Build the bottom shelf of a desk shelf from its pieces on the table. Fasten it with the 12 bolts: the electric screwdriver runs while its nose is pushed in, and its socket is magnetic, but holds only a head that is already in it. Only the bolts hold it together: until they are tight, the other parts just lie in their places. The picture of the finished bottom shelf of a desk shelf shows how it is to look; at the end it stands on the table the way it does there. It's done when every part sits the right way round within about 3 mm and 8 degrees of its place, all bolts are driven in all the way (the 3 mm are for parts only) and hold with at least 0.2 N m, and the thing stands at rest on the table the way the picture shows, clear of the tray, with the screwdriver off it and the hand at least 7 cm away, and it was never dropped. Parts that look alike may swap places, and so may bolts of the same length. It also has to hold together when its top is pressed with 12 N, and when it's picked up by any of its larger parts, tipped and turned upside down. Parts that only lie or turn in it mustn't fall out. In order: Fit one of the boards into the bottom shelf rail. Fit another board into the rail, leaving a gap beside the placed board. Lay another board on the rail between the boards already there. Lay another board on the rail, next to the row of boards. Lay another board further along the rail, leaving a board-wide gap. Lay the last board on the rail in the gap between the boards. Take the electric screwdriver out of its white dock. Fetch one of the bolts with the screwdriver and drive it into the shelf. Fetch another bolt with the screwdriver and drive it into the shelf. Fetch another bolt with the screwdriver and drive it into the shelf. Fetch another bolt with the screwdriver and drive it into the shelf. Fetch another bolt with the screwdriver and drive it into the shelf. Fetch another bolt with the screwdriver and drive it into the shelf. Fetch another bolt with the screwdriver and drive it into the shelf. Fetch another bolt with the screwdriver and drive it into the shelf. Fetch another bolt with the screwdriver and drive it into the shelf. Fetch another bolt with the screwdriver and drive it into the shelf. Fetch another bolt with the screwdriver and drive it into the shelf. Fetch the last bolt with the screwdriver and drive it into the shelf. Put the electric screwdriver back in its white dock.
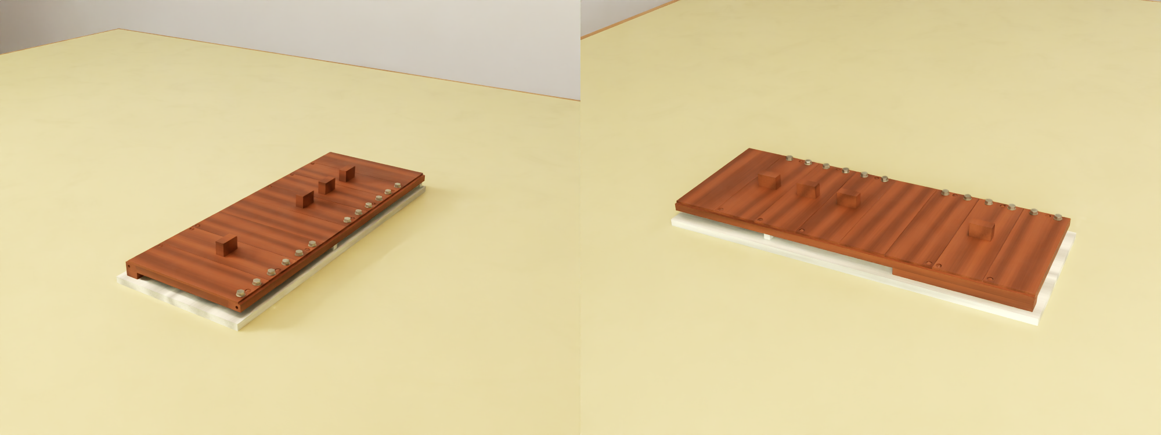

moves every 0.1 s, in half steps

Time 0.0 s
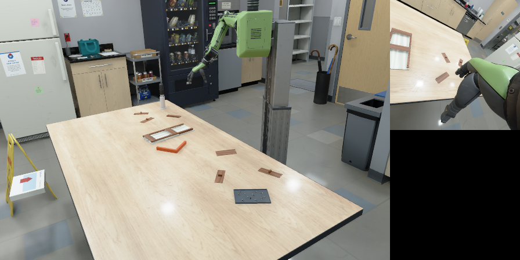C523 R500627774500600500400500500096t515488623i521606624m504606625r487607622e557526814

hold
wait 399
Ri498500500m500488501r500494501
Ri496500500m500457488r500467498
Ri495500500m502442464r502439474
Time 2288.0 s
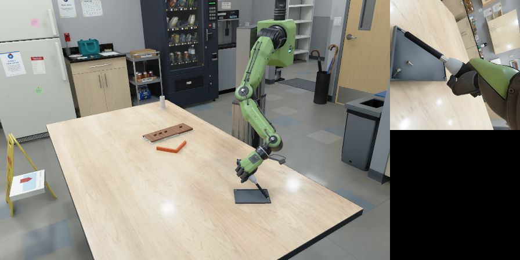C523 R542680535453584526432485428000t535564602i520538567m505537566r490535560e557603600

R499476498495496504500
R499474498495496504500
R499474498495496504500
R502474499495496504500
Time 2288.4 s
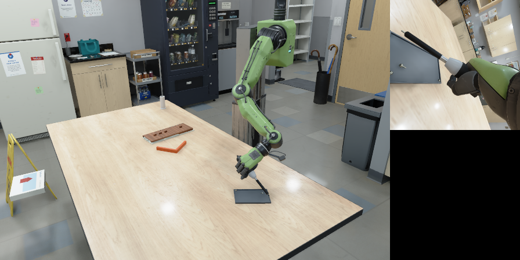C523 R542674535450584522435481426000t535564602i520538567m505537566r490535560e553601600

R504480495497494502500
R509492485502488499500
R516500478505480496500
R524504469505472494500
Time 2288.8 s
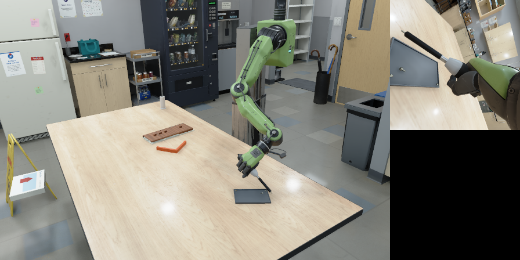C523 R543672532448583518442481421000t535564602i520538567m505537566r490535560e551599600

R529504465507466492500
R530502467507464492500
R530502467505464494500
R528502468505464496500
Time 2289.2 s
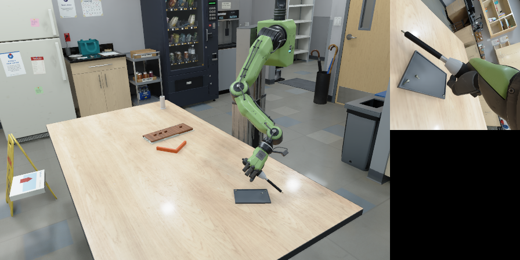C523 R549673525448585509463488408000t535564602i520538567m505537566r490535560e550598599

R529500469505464496500
R531500471503464498500
R532498473503464498500
R530498474502464499500i500506490
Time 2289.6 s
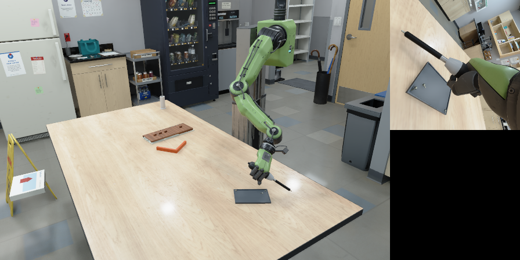C523 R554673518448585499488492401000t535564602i520538567m505537566r490535560e549597599

R530498474502464499500
R530498477500464500500
R530496477500464500500r499509494
R530496479498464501500
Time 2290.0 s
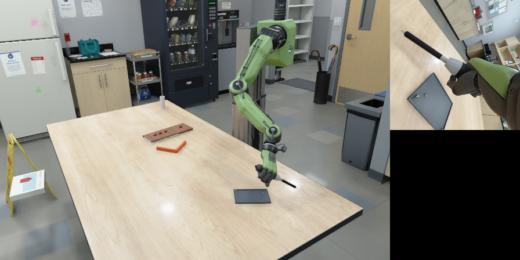C523 R561672512449585487515493401000t535564602i520538567m505537566r490535560e549595598

R528496481498464501500
R529494482498464501500
R531494484497464502500
R529494485497464502500i501506491
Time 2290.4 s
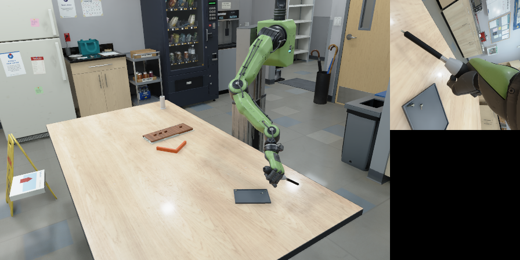C523 R567671507453584473540493409000t535564602i520538567m505537566r490535560e548595598

R529492488495464504500
R529490488494464505500
R530490489492464503500
R528490491492464503500
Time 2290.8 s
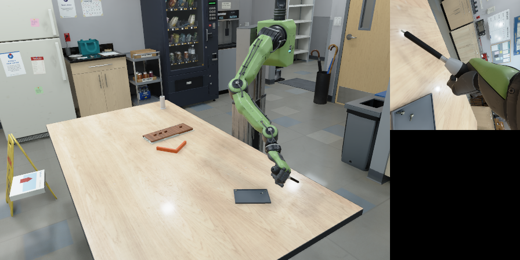C523 R573670503459581458563492423000t535564602i520538567m505537566r490535560e548594597

R528488494491466505500
R528488494491466505500
R528486496490466503500
R528486496488466504500
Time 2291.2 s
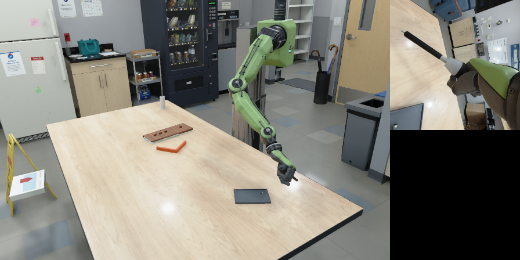C523 R579667500468576444581490442000t535564602i520538567m505537566r490535560e547593597

R527484499488466504500
R527484499487466503500
R526482500485466504500
R526480500485468504500
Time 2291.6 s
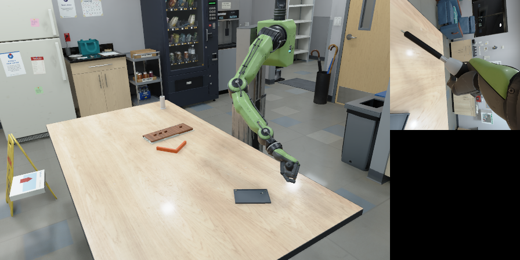C523 R586664499482569430593489465000t535564602i520538567m505537566r490535560e547593597

R525480503484470505500
R524478504482470504500
R525476506482468504500
R525476506481470502500r499509493
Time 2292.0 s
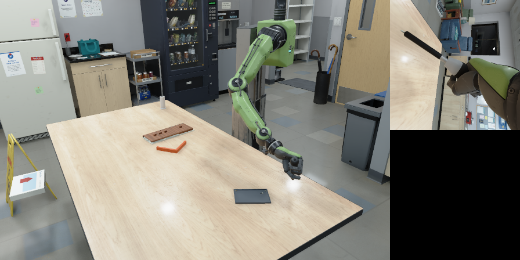C523 R591659499497559419599489488000t535564602i520538567m505537566r490535560e547592596

R523476507480470503500
R523474507478472502500
R523472510478472502500i501507491
R523472510477472500500
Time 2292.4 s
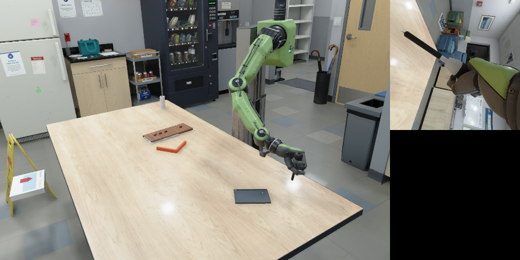C523 R597654500514546412599491511000t535564602i520538567m505537566r490535560e547592596

R521472511476474501500
R523470513474474500500
R521470514473476498500
R518468514473476498500
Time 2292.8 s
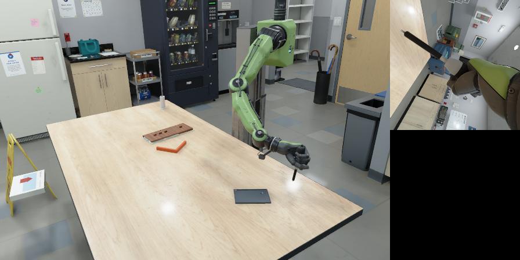C523 R602647502531528409595495530000t535564602i520538567m505537566r490535560e548593596

R519466515473478498500r500509493
R519466515472478496500
R517470515474482495500
R513474513479486496500
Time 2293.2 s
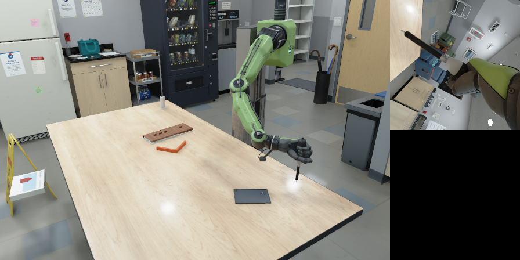C523 R607640505545508411589500545000t535564602i520538567m505537566r491535560e550593595

R507482509488490497500
R504490505494496499500
hold
hold
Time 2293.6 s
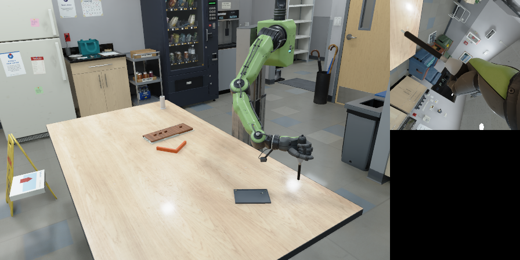C523 R608638506549502413587502549000t535564602i520538567m505537566r491535560e550593595

hold
hold
R500498500503500500500i500507491
Rr499509494
R496500501 B500500496
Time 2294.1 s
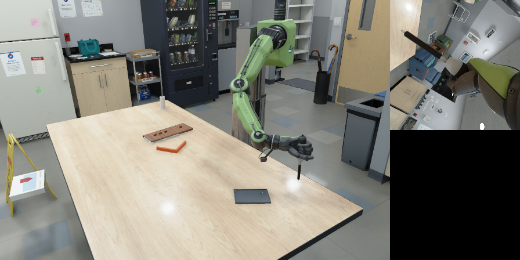C523 R608637506548503413587502549000t535564602i520538567m505537566r491535560e550593595

R489502499 B500500490
R476504496501502502500 B500500482
R464504493 B500500475
R457506493500502500500 B500500468
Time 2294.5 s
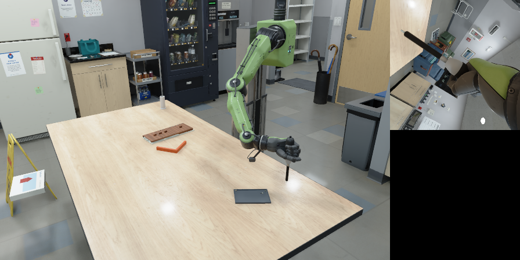C523 R592639505542503409591502542000t535565602i520538567m505537567r490535560e546593597

R458506495500504500500 B500500462
R459504496 B500500455
R460502501500504500500 B500500450
R461504505500504500500i501506491 B500500444
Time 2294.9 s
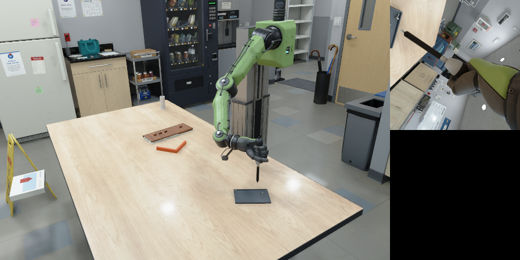C523 R558640509528503404596502528000t535565602i520538567m505537567r490535560e535593605

R464504505500506500500r499509493 B500500439
R465502507 B500500434
R468502507500504500500 B500500430
R470502511500504500500 B500500425
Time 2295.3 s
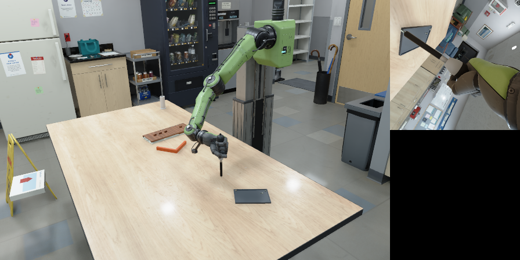C523 R516641524505502400600502505000t535564602i520538567m505537566r490535560e520593619

R473502511 B500500421
R474500512500504500500 B500500419
R480500510 B500500416
R486500511499504498500 B500500414
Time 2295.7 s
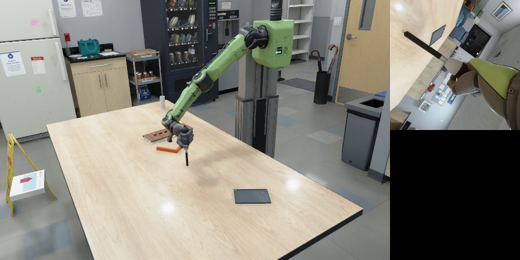C523 R474641554479502402598502479000t535564602i520538567m505537566r490535560e506594640

R489500511 B500500413
R492500509 B500500413
R494498505 B500500412
B500500412
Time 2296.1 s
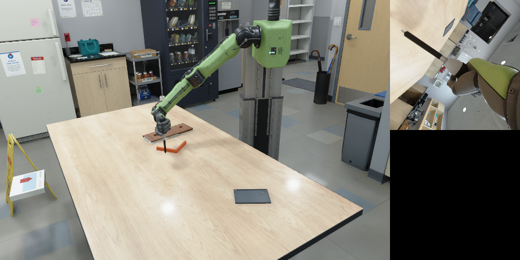C523 R442641594454501411589501454000t535564602i520538567m505537566r490535560e496594665

B500500413
R503500498 B500500415
R505500494 B500500417
R504498489502498499500 B500500420
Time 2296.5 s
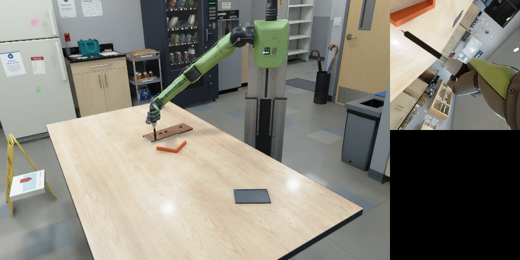C523 R423641636434501425575501434000t535564602i520538567m505537566r490535560e493594693

R506498485 B500500424
R507496479502498499500 B500500427
R508498478502498499500 B500500431
R507496477502496499500 B500500436
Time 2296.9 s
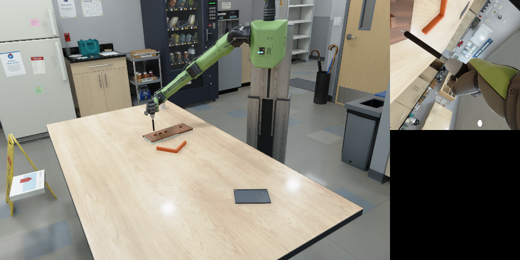C523 R416641671421502439561501421000t535564602i520538567m505537566r490535560e496594718

R506496472502496499500 B500500442
R507496467502496499500 B500500447
R507496464502496499500 B500500453
R507496464502496499500 B500500459
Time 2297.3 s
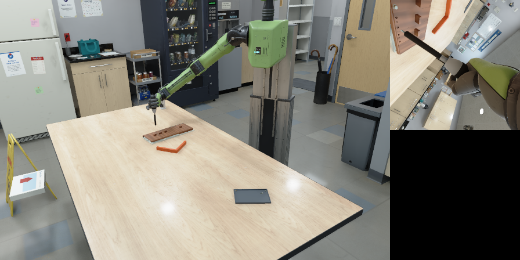C523 R415640692414502449551501414000t535564602i520538567m505537566r490535560e502594736

R506494462502496499500 B500500466
R508492461502496499500 B500500472
R506492459502494499500 B500500479
R508492458 B500500486
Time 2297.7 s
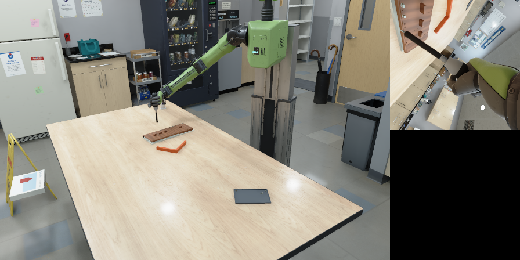C523 R417639698412503453547502412000t535564602i520538567m505537566r490535560e507593746

R508492455502496499500 B500500493
R510490457502496499500
R509492465i501507492
R506494478
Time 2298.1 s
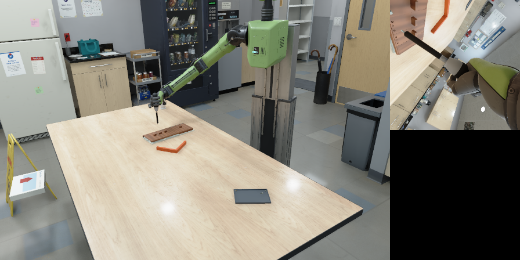C523 R418638692412503453547502412000t535564602i520538567m505537566r490535560e508593748

R503496488
R504498495500498500500
hold
hold
hold
